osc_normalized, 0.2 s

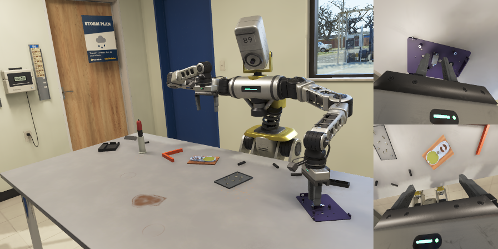R 312 -138 280, 0 0 -100, 0 -100 0, 110. L 496 483 39, 0 0 -100, -71 -70 0, 32. Base. Camera 1416 835 549, -68 -70 -23, -70 71 -9

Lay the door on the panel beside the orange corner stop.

[0.000, 0.000, 0.000, 0.000, 0.000, 0.000, -1.00, 0.000, 0.000, -0.008, 0.000, 0.000, 0.000, 0.42, 0.000, 0.000, 0.000]
